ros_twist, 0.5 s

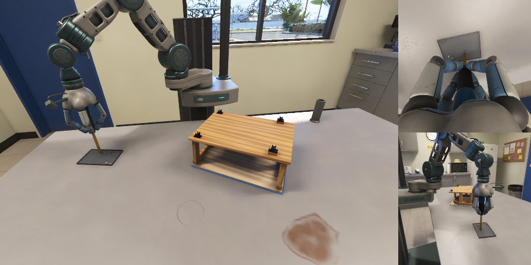R 364 -469 128, 0 1 -100, -94 -35 0, 18, tips 0 -18 155, 19 0 155, 0 18 155, -19 0 155. Base. Camera 1025 -125 448, -86 10 -51, 14 99 -4

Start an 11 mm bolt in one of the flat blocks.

twist: {linear: {x: 0.040, y: -0.060, z: -0.001}, angular: {x: -0.01, y: 0.00, z: -0.53}}
gripper: {position: 0.002}
thumb: {thumb_x: 0.000, thumb_y: 0.000, thumb_z: 0.000}
index: {index_x: 0.000, index_y: 0.000, index_z: 0.000}
middle: {middle_x: 0.000, middle_y: 0.000, middle_z: 0.000}
ring: {ring_x: 0.000, ring_y: 0.000, ring_z: 0.000}
cmd_vel: {linear: {x: 0.000, y: 0.000}, angular: {z: 0.000}}
